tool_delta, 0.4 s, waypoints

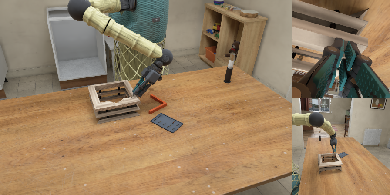R -35 687 1126, -59 77 -24, 34 -3 -94, 6. Base. Camera 816, 1 54 84, 100 -1 0

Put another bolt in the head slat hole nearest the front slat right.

R502500503500500500499 B500500500
